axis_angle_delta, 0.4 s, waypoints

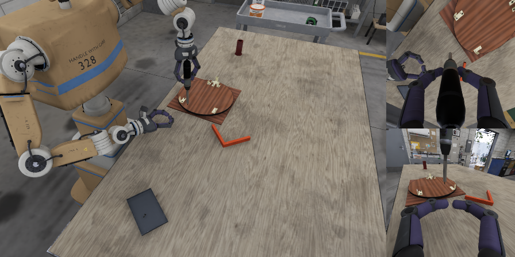R 395 7 118, 49 86 -14, 87 -49 3, 6, tips 0 -12 128, 0 11 128. L 429 110 245, 4 -2 -100, 63 78 1, 23, tips 0 20 146, 0 -20 146. Base. Camera 762 -677 824, -25 65 -71, 93 37 1

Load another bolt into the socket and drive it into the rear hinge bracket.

right position: 2.5 -13.6 -2.9; rotation: -0.95 0.29 0.15 26.0; gripper: 0.8; thumb: 0.0 -0.2 0.2; index: 0.0 0.2 0.3
left position: 8.1 9.0 -5.2; rotation: 0.07 -0.04 -1.00 4.9; gripper: 0.8; thumb: 0.0 -2.3 -1.0; index: 0.0 3.6 -1.9
base: 0.0 0.0 0.0
